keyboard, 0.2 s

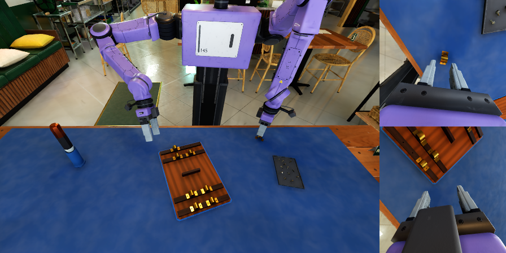R -146 533 525, 20 87 -44, -19 -41 -89, 70. L 361 581 614, 0 100 1, -51 1 -86, 36. Base. Camera 634, 1 68 74, 100 -2 0

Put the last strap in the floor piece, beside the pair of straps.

R> a32 r9 k6 e7 l9
